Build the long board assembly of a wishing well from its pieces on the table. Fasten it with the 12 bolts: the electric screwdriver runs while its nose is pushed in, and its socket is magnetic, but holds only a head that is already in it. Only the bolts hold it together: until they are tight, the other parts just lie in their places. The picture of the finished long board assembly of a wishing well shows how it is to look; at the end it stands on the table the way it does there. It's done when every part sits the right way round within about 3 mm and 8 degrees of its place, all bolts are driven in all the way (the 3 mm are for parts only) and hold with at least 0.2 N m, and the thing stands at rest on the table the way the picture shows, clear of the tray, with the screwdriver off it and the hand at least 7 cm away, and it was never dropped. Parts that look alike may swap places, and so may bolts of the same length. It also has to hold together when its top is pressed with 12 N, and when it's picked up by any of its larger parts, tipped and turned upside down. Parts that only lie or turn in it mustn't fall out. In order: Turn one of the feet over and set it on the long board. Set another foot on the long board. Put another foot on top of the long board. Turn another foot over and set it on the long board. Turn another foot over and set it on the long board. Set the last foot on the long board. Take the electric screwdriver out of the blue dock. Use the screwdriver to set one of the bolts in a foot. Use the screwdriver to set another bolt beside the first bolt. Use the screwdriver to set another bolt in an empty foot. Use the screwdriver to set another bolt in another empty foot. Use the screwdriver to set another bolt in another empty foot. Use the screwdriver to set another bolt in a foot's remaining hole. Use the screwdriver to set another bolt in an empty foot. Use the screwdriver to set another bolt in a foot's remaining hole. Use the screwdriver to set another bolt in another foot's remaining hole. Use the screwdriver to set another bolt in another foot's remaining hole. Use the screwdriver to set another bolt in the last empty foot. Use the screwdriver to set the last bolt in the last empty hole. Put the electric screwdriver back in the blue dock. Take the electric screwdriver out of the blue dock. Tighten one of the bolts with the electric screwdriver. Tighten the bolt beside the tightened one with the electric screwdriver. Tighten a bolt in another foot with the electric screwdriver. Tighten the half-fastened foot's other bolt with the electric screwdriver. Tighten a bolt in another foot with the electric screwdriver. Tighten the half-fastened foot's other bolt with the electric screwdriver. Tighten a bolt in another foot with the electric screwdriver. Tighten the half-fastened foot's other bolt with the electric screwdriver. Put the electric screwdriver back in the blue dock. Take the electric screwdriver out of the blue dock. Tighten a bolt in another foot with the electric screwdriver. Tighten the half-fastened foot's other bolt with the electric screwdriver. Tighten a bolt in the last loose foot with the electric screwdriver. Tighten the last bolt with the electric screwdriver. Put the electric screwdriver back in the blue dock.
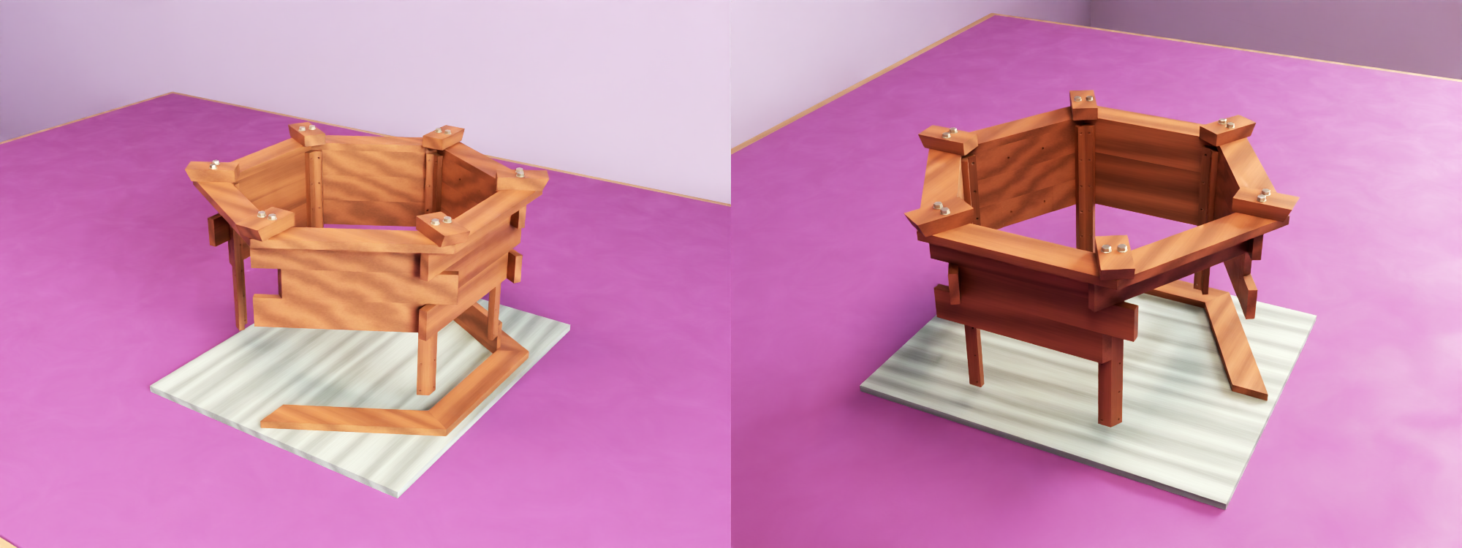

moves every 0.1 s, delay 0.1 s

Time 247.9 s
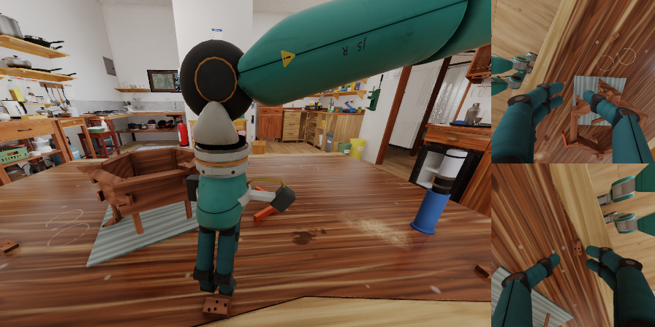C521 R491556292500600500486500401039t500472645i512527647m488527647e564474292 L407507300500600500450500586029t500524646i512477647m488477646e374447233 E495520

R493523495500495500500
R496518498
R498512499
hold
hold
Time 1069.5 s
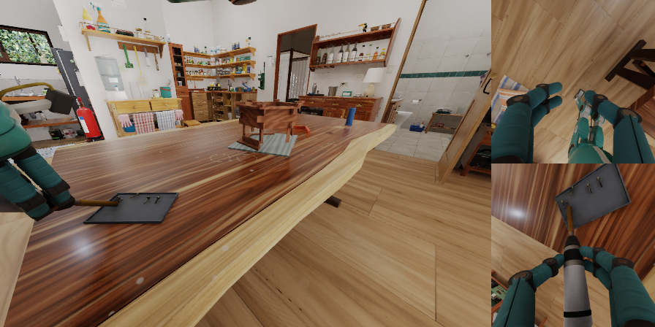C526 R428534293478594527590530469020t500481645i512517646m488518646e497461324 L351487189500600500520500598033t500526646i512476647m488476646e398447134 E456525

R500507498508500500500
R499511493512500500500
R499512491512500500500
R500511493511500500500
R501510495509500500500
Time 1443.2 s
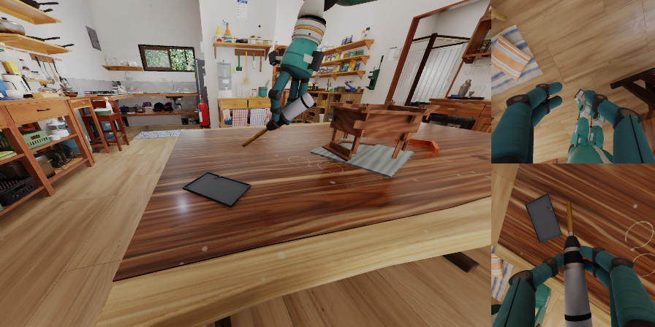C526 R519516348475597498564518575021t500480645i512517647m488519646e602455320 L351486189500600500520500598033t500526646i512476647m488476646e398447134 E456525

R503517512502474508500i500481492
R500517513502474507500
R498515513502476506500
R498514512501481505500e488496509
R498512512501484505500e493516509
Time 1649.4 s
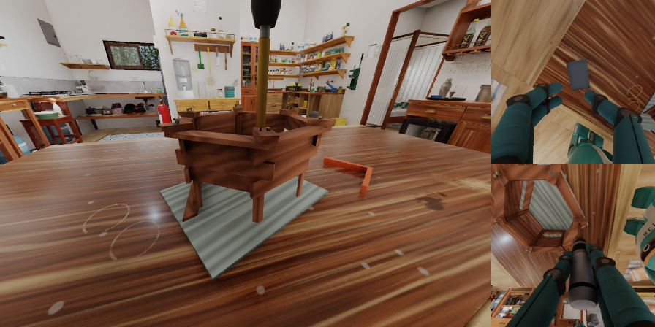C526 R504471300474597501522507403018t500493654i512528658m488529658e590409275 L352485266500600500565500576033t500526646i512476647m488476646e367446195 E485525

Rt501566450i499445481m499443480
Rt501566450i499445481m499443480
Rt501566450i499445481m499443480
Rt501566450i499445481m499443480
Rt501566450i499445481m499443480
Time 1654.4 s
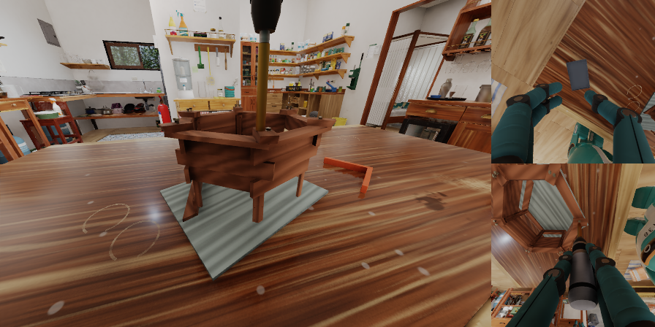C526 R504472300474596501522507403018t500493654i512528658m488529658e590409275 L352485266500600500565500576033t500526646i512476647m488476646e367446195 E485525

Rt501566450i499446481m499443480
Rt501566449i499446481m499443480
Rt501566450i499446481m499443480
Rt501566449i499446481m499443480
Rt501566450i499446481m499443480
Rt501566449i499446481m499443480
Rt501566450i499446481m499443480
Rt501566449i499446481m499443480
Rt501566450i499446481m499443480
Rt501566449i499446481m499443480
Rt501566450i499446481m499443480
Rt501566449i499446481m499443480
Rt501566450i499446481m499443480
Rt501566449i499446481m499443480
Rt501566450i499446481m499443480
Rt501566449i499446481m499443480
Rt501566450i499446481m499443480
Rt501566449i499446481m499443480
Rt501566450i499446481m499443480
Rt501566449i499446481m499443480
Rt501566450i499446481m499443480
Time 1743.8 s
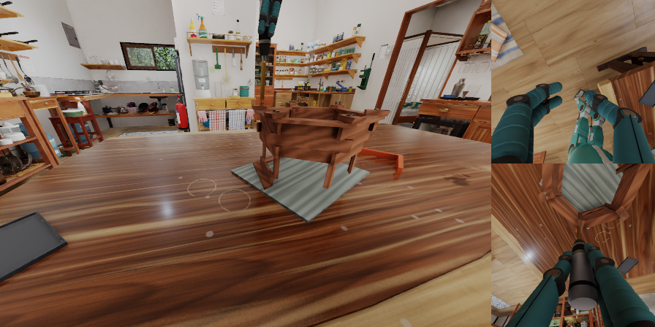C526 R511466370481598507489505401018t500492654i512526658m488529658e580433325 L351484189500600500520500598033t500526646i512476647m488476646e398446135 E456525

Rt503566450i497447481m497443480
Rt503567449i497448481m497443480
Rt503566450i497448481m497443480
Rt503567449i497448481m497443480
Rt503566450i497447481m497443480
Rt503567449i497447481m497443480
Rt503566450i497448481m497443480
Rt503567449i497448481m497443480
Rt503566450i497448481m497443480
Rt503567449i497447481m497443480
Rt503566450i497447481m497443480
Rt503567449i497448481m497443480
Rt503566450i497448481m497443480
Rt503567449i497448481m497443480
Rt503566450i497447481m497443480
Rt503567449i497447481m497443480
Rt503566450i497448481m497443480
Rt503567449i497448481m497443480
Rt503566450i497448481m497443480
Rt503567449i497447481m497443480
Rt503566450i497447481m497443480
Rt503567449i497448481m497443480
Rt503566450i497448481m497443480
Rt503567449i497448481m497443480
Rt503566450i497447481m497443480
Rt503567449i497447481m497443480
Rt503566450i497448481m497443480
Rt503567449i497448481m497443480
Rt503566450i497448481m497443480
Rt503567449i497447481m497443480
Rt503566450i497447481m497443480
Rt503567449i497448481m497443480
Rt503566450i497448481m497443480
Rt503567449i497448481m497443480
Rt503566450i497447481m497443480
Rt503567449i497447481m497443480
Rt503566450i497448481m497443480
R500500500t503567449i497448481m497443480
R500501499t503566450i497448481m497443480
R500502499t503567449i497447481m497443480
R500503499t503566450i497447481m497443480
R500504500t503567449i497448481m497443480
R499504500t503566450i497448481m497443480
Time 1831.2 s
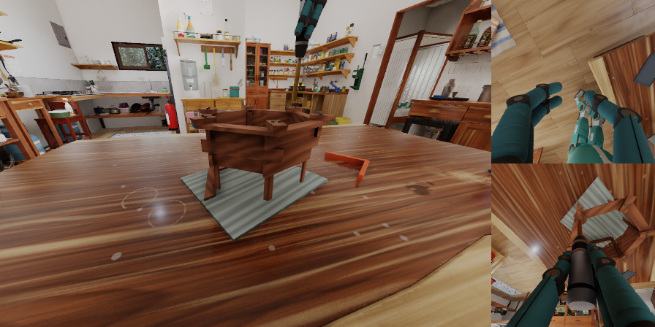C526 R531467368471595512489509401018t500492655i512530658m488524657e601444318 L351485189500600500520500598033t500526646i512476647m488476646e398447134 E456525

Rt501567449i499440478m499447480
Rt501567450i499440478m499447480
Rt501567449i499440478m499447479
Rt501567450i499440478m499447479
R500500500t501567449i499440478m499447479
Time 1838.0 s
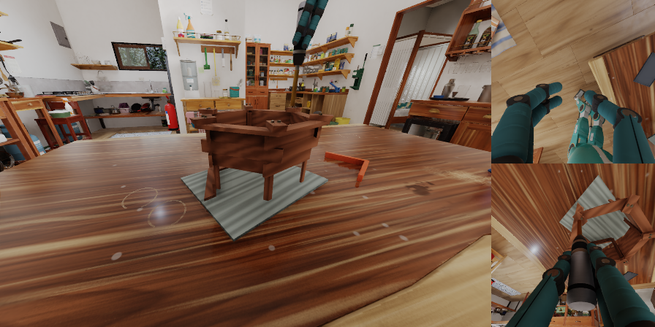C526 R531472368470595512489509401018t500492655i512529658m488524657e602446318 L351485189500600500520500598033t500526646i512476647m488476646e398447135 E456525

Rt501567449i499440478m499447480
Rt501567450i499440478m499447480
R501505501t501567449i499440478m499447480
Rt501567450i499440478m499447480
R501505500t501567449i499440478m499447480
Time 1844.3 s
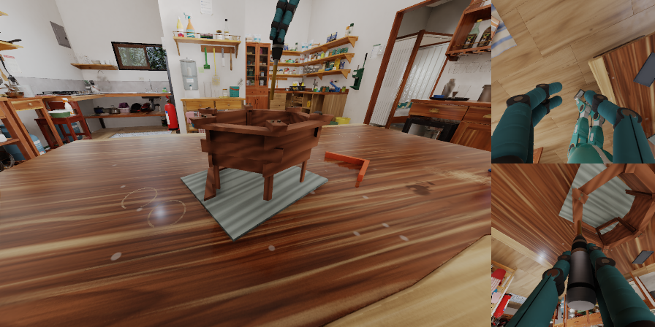C526 R518467378470595509465498406018t500492655i512529658m488524657e586436323 L351485189500600500520500598033t500526646i512476647m488476646e398447134 E456525

R473496498507510496500t501567450i499440478m499448480
R479498498505508498500t501568449i499440478m499448480
R485500501502504499500t501567450i499440478m499448480
R490500503501501500500t501568449i499440478m499448480
R496500502t501567450i499440478m499448480
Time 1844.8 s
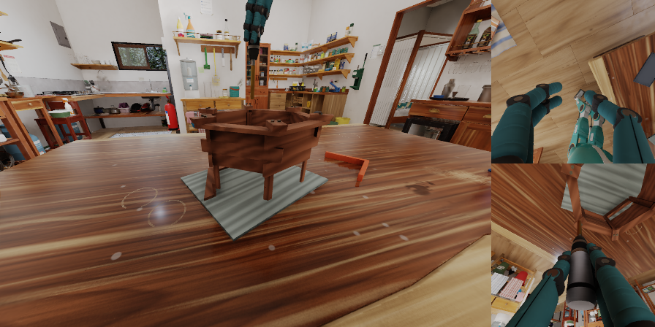C526 R504467379478595520450507414018t500492655i512529658m488524657e576432325 L351485189500600500520500598033t500526646i512476647m488476646e398447134 E456525

Rt501568449i499440478m499448480
Rt501567450i499440478m499448480
Rt501568449i499440478m499448480
R500500500t501567450i499440478m499448480
Rt501568449i499440478m499448480
Rt501567450i499440478m499448480
Rt501568449i499440478m499448480
Rt501567450i499440478m499448480
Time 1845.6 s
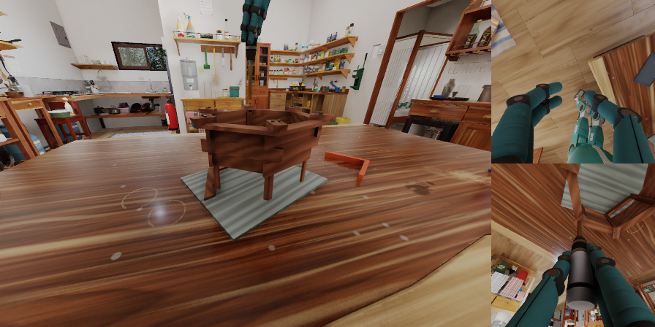C526 R503467379478595521450507414018t500492655i512529658m488524657e575432326 L351485189500600500520500598033t500526646i512476647m488476646e398447134 E456525

Rt501568449i499440478m499448480
Rt501567450i499440478m499448480
Rt501568449i499440478m499448480
Rt501567450i499440478m499448480
Rt501568449i499440478m499448480
Rt501567450i499440478m499448480
Rt501568449i499440478m499448480
Rt501567450i499440478m499448480
Rt501568449i499440478m499448480
Rt501567450i499440478m499448480
Rt501568449i499440478m499448480
Rt501567450i499440478m499448480
Rt501568449i499440478m499448480
Rt501567450i499440478m499448480
Rt501568449i499440478m499448480
Rt501567450i499440478m499448480
Rt501568449i499440478m499448480
Rt501567450i499440478m499448480
Rt501568449i499440478m499448480
Rt501567450i499440478m499448480
Rt501568449i499440478m499448480
Rt501567450i499440478m499448480
Rt501568449i499440478m499448480
Rt501567450i499440478m499448480
Rt501568449i499440478m499448480
Rt501567450i499440478m499448480
Rt501568449i499440478m499448480
Rt501567450i499440478m499448480
Rt501568449i499440478m499448480
Rt501567450i499440478m499448480
Rt501568449i499440478m499448480
Rt501567450i499440478m499448480
Rt501568449i499440478m499448480
Rt501567450i499440478m499448480
Rt501568449i499440478m499448480
Rt501567450i499440478m499448480
R501501499t501568449i499440478m499448480
R501502498t501567450i499440478m499448480
R501503498t501568449i499440478m499448480
R501504499t501567450i499440478m499448480
R501504500t501568449i499440478m499448480
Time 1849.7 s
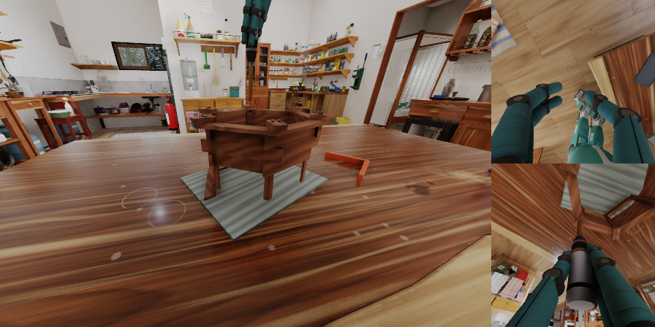C526 R503469379478595521450507414018t500492655i512529658m488524657e576432325 L351485189500600500520500598033t500526646i512476647m488476646e398447134 E456525

R500504500t501567450i499440478m499448480
R500504499t501568449i499440478m499448480
R500506499t501567450i499440478m499448480
R500508500t501568449i499440478m499448480
R501508501t501567450i499441478m499448480
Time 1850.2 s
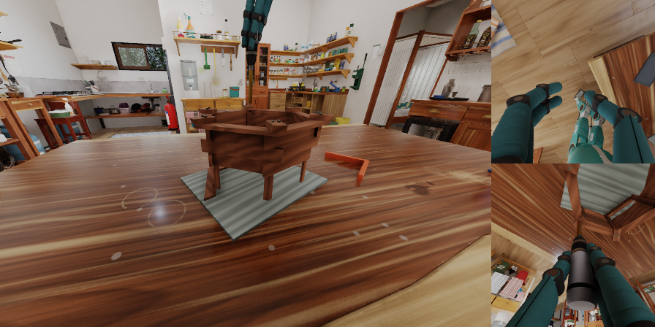C526 R503470379478595521450507414018t500492655i512529658m488524657e576432326 L351485189500600500520500598033t500526646i512476647m488476646e398447135 E456525

Rt501568449i499440478m499448480
Rt501567450i499440478m499448480
R500505501t501568449i499440478m499448480
Rt501567450i499440478m499448480
Rt501568449i499440478m499448480
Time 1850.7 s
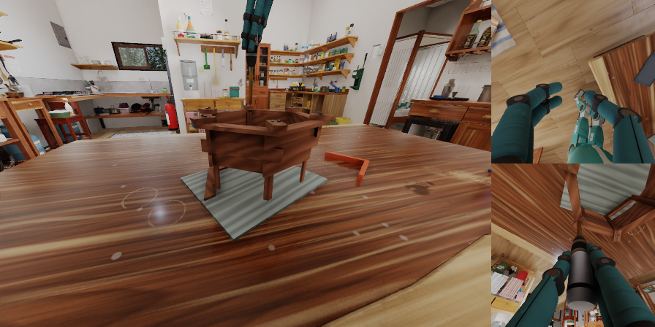C526 R503471379478595521450507414018t500492655i512529658m488524657e577433326 L351485189500600500520500598033t500526646i512476647m488476646e398447135 E456525

R500505501t501567450i499441478m499448480
Rt501568449i499440478m499448480
Rt501567450i499440478m499448480
Rt501568449i499440478m499448480
R500505500t501567450i499440478m499448480
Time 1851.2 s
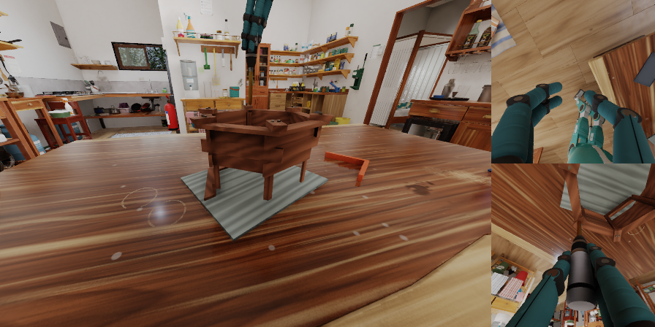C526 R503472379478595521450507414018t500492655i512529658m488524657e576433326 L351485189500600500520500598033t500526646i512476647m488476646e398447135 E456525

Rt501568449i499440478m499448480
Rt501567450i499441478m499448480
Rt501568449i499441478m499448480
R501505501t501567450i499441478m499448480
Rt501568449i499441478m499448480
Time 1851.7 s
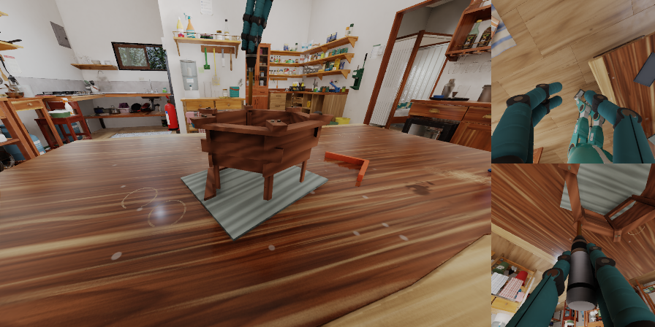C526 R503472379478595521450507414018t500492655i512529658m488524657e577433326 L351485189500600500520500598033t500526646i512476647m488476646e398447135 E456525

Rt501567450i499440478m499448480
Rt501568449i499440478m499448480
Rt501567450i499441478m499448480
Rt501568449i499441478m499448480
R500505501t501567450i499441478m499448480
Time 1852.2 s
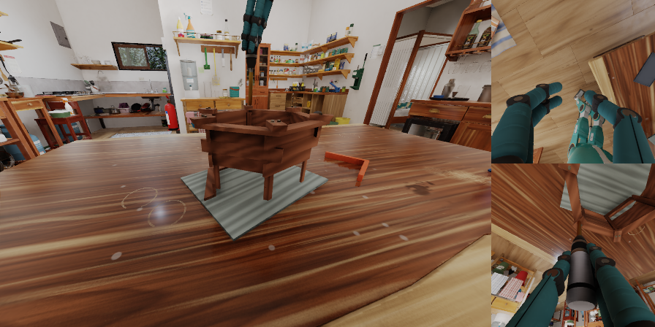C526 R503472379478595521450507414018t500492655i512529658m488524657e577433326 L351485189500600500520500598033t500526646i512476647m488476646e398447135 E456525

Rt501568449i499441478m499448480
Rt501567450i499440478m499448480
R501505501t501568449i499440478m499448480
Rt501567450i499441478m499448480
Rt501568449i499441478m499448480
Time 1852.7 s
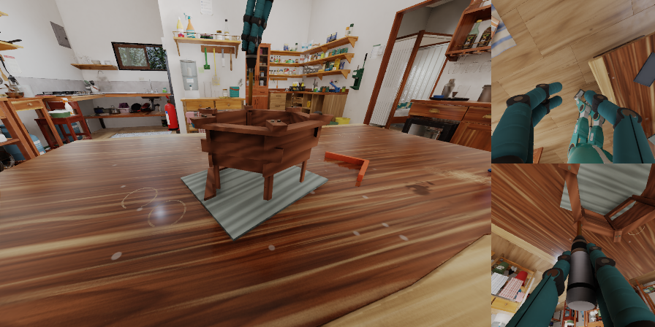C526 R503472379478595521450507414018t500492655i512529658m488524657e577433326 L351485189500600500520500598033t500526646i512476647m488476646e398447135 E456525

Rt501567450i499441478m499448480
Rt501568449i499440478m499448480
R501505501t501568450i499441478m499448480
Rt501568449i499441478m499448480
Rt501567450i499441478m499448480
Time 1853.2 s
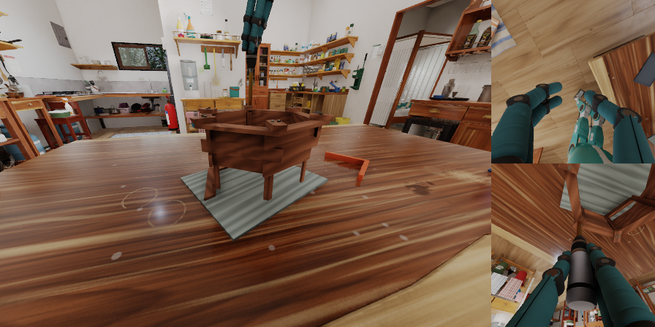C526 R503472379477595521450507413018t500491655i512529658m488524657e577433326 L351485189500600500520500598033t500526646i512476647m488476646e398447135 E456525

Rt501568449i499441478m499448480
Rt501567450i499441478m499448480
Rt501568449i499441478m499448480
Rt501567450i499441478m499448480
Rt501568449i499441478m499448480
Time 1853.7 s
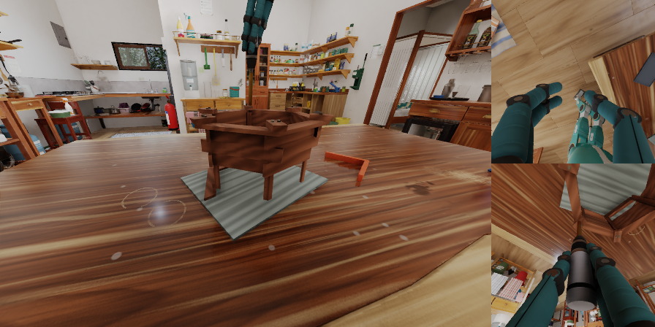C526 R503472379477595521450507414018t500491655i512529658m488524657e577433326 L351485189500600500520500598033t500526646i512476647m488476646e398447135 E456525

Rt501567450i499441478m499448480
Rt501568449i499441478m499448480
Rt501567450i499441478m499448480
Rt501568449i499441478m499448480
Rt501567450i499441478m499448480
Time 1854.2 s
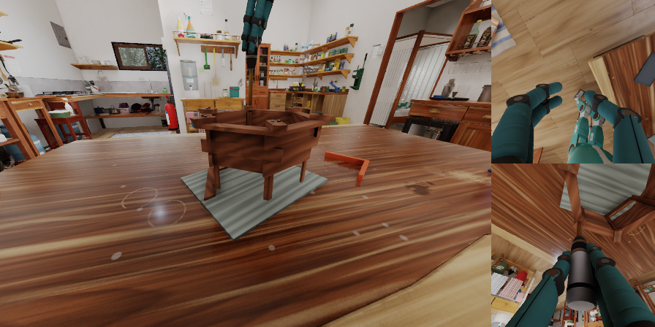C526 R503472379477595521450507414018t500491655i512529658m488524657e577433326 L351485189500600500520500598033t500526646i512476647m488476646e398447135 E456525

Rt501568449i499441478m499448480
Rt501567450i499441478m499448480
Rt501568449i499441478m499448480
Rt501567450i499441478m499448480
Rt501568449i499441478m499448480
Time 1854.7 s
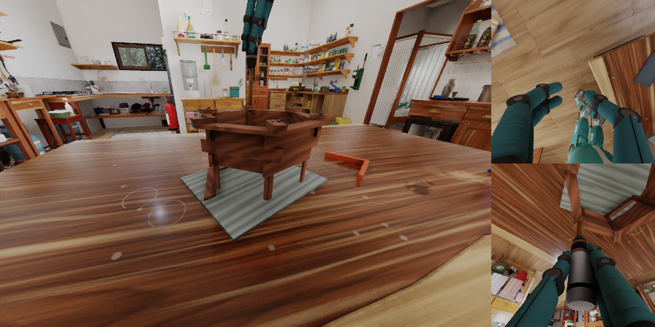C526 R503472379477595521450507414018t500491655i512529658m488524657e577433326 L351485189500600500520500598033t500526646i512476647m488476646e398447135 E456525

Rt501567450i499441478m499448480
Rt501568449i499441478m499448480
Rt501567450i499441478m499448480
Rt501568449i499441478m499448480
Rt501567450i499441478m499448480
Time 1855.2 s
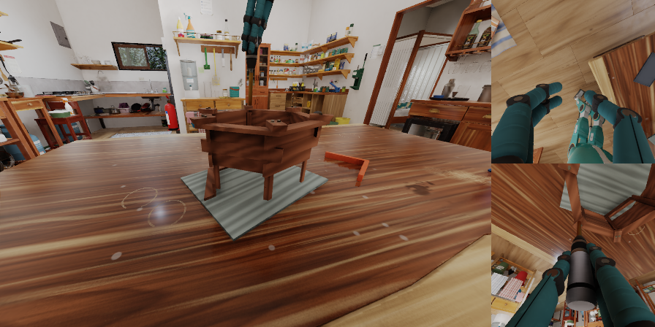C526 R503472379477595521450507414018t500491655i512529658m488524657e577433326 L351485189500600500520500598033t500526646i512476647m488476646e398447135 E456525

Rt501568449i499441478m499448480
Rt501567450i499441478m499448480
Rt501568449i499441478m499448480
Rt501567450i499441478m499448480
Rt501568449i499441478m499448480
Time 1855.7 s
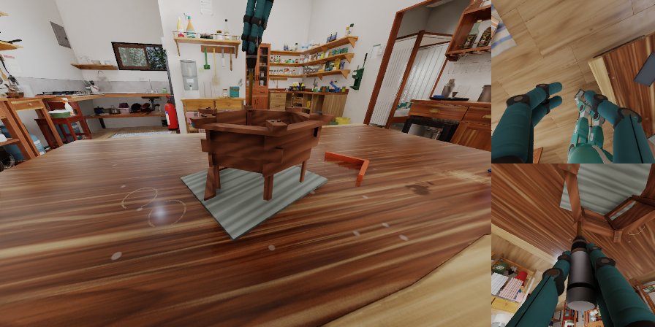C526 R503472379477595521450507414018t500491655i512529658m488524657e577433326 L351485189500600500520500598033t500526646i512476647m488476646e398447135 E456525

Rt501567450i499441478m499448480
Rt501568449i499441478m499448480
Rt501567450i499441478m499448480
Rt501568449i499441478m499448480
Rt501567450i499441478m499448480
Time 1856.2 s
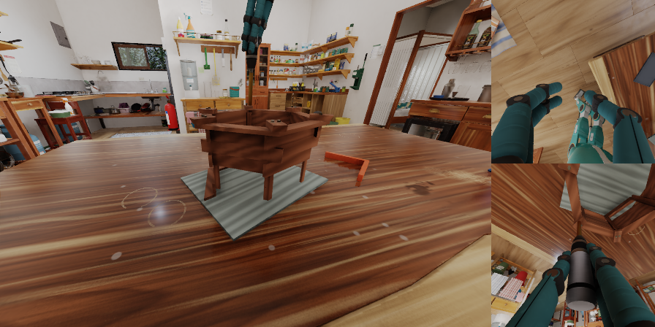C526 R503472379477595521450507414018t500491655i512529658m488524657e577433326 L351485189500600500520500598033t500526646i512476647m488476646e398447135 E456525

Rt501568449i499441478m499448480
Rt501567450i499441478m499448480
Rt501568449i499441478m499448480
Rt501567450i499441478m499448480
Rt501568449i499441478m499448480
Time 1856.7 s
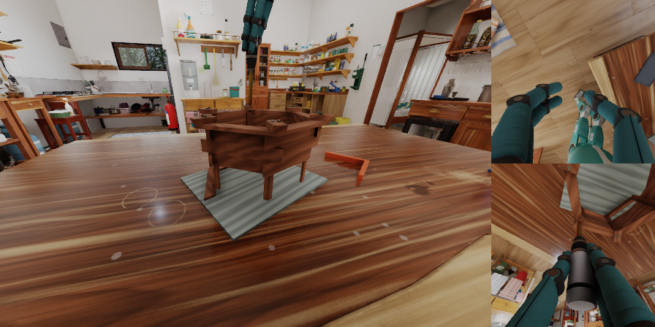C526 R503472379477595521450507414018t500491655i512529658m488523657e577433326 L351485189500600500520500598033t500526646i512476647m488476646e398447135 E456525

R500500501t501567450i499441478m499448480
R500493501t501568449i499441478m499448480
R498489501500500499500t501567450i499441478m499448480
R495485500500500498500t501568449i499441478m499448480
R493489499t501567450i499441478m499448480
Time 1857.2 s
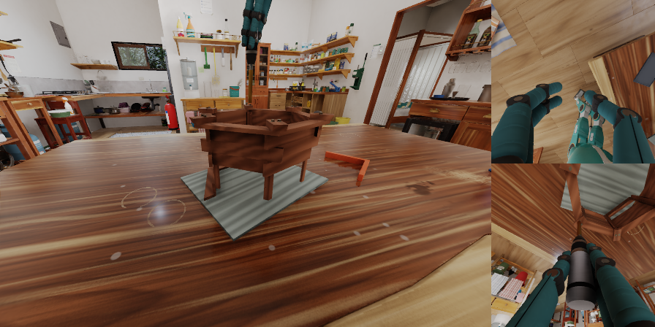C526 R503469379479596520450507414018t500491655i512529658m488524657e576432325 L351485189500600500520500598033t500526646i512476647m488476646e398447134 E456525

R492496499t501568449i499441478m499448480
R494499500t501567450i499441478m499448480
Rt501568449i499441478m499448480
Rt501567450i499441478m499448480
Rt501568449i499441478m499448480
Rt501567450i499441478m499448480
Rt501568449i499441478m499448480
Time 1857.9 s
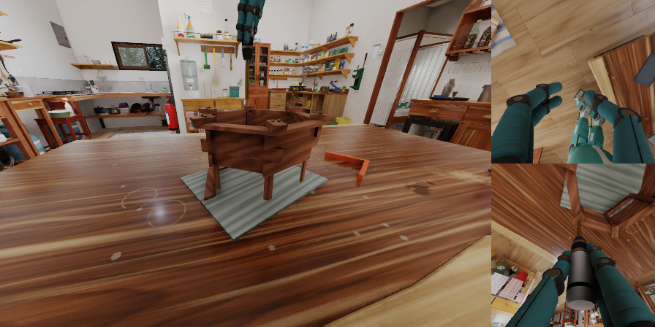C526 R500467379480596520450508414018t500491655i512529658m488523657e572430326 L351485189500600500520500598033t500526646i512476647m488476646e398447134 E456525

Rt501567450i499441478m499448480
Rt501568449i499441478m499448480
Rt501567450i499441478m499448480
Rt501568449i499441478m499448480
Rt501567450i499441478m499448480
Rt501568449i499441478m499448480
Rt501567450i499441478m499448480
Rt501568449i499441478m499448480
Rt501567450i499441478m499448480
Rt501568449i499441478m499448480
Rt501567450i499441478m499448480
Rt501568449i499441478m499448480
Rt501567450i499441478m499448480
Rt501568449i499441478m499448480
Rt501567450i499441478m499448480
Rt501568449i499441478m499448480
Rt501567450i499441478m499448480
Rt501568449i499441478m499448480
Rt501567450i499441478m499448480
Rt501568449i499441478m499448480
Rt501567450i499441478m499448480
Rt501568449i499441478m499448480
Rt501567450i499441478m499448480
Rt501568449i499441478m499448480
Rt501567450i499441478m499448480
Rt501568449i499441478m499448480
Rt501567450i499441478m499448480
Rt501568449i499441478m499448480
Rt501567450i499441478m499448480
Rt501568449i499441478m499448480
Rt501567450i499441478m499448480
Rt501568449i499441478m499448480
Rt501567450i499441478m499448480
Rt501568449i499441478m499448480
Rt501567450i499441478m499448480
Rt501568449i499441478m499448480
Rt501567450i499441478m499448480
Rt501568449i499441478m499448480
Rt501567450i499441478m499448480
Rt501568449i499441478m499448480
Rt501567450i499441478m499448480
Rt501568449i499441478m499448480
R500500498t501567450i499441478m499448480
R500502497t501568449i499441478m499448480
R500503498t501567450i499441478m499448480
R500504500499500500500t501568449i499441478m499448480
R500504500t501567450i499441478m499448480
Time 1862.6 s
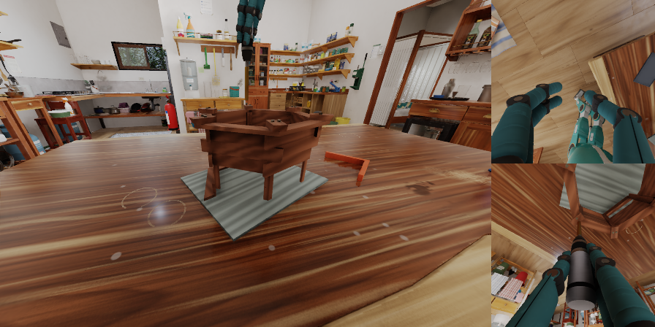C526 R500468378480596520450508414018t500491655i512529658m488523657e572430326 L351485189500600500520500598033t500526646i512476647m488476646e398447134 E456525

R500503500t501568449i499441478m499448480
R500504500t501567450i499441478m499448480
R500506500t501568449i499441478m499448480
R500508500t501567450i499441478m499448480
R500508500t501568449i499441478m499448480
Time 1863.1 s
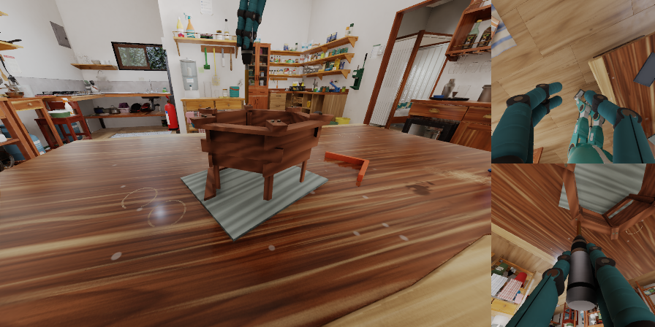C526 R500470378480596520450507414018t500491655i512529658m488523657e572431326 L351485189500600500520500598033t500526646i512476647m488476646e398447135 E456525

R501508501t501567450i499441478m499448480
Rt501568449i499441478m499448480
Rt501567450i499441478m499448480
R500505500t501568449i499441478m499448480
Rt501567450i499441478m499448480
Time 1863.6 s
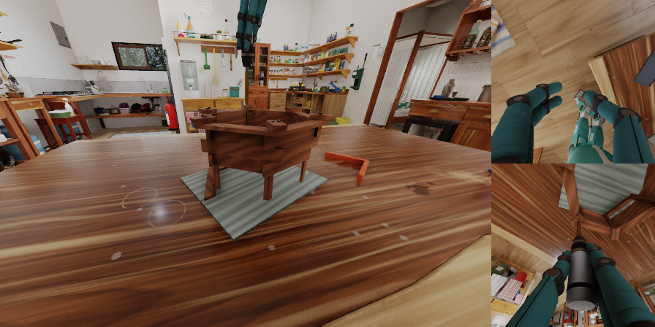C526 R500471378479596520450507414018t500491655i512529658m488523657e573431326 L351485189500600500520500598033t500526646i512476647m488476646e398447135 E456525

Rt501568449i499441478m499448480
R500505501t501567450i499441478m499448480
Rt501568449i499441478m499448480
R501506500t501567450i499441478m499448480
Rt501568449i499441478m499448480
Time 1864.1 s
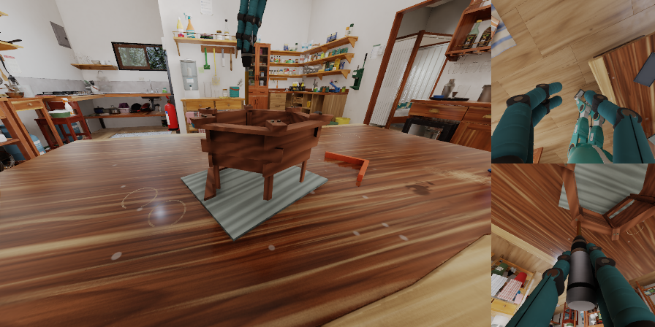C526 R500471378480596520450507414018t500491655i512529658m488523657e573431326 L351485189500600500520500598033t500526646i512476647m488476646e398447135 E456525

Rt501567450i499441478m499448480
Rt501568449i499441478m499448480
Rt501567450i499441478m499448480
Rt501568449i499441478m499448480
R501506500t501567450i499441478m499448480
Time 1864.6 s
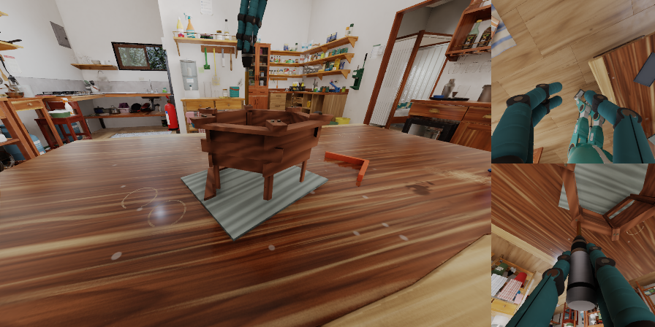C526 R500472378479596520450507414018t500491655i512529658m488523657e573431326 L351485189500600500520500598033t500526646i512476647m488476646e398447135 E456525

Rt501568449i499441478m499448480
Rt501567450i499441478m499448480
Rt501568449i499441478m499448480
Rt501567450i499441478m499448480
R500505501t501568449i499441478m499448480
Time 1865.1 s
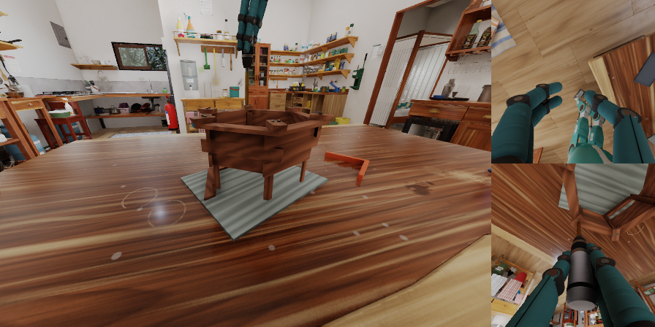C526 R500472378479596520450507414018t500491655i512529658m488523657e573431326 L351485189500600500520500598033t500526646i512476647m488476646e398447135 E456525

Rt501567450i499441478m499448480
R500506500t501568449i499441478m499448480
Rt501567450i499441478m499448480
R500505500t501568449i499441478m499448480
Rt501567450i499441478m499448480
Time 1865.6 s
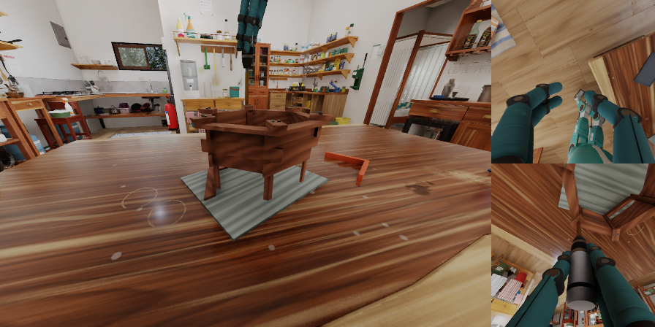C526 R500472378479596520450507414018t500491655i512529658m488523657e573431326 L351485189500600500520500598033t500526646i512476647m488476646e398447135 E456525

R499505500t501568449i499441478m499448480
Rt501567450i499441478m499448480
R500506500t501568449i499441478m499448480
Rt501567450i499441478m499448480
Rt501568449i499441478m499448480
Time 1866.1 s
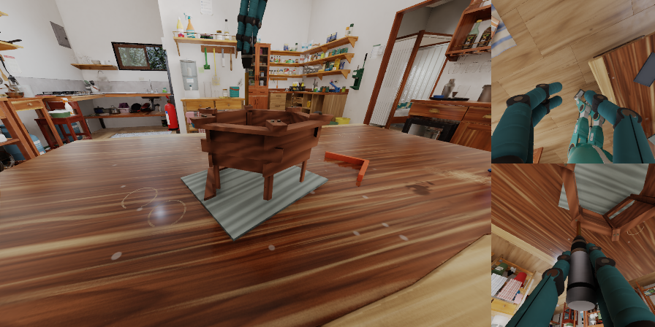C526 R500472378479596520451508413018t500491655i512528658m488523657e573431326 L351485189500600500520500598033t500526646i512476647m488476646e398447135 E456525

Rt501568450i499441478m499448480
Rt501568449i499441478m499448480
Rt501568450i499441478m499448480
Rt501568449i499441478m499448480
Rt501568450i499441478m499448480
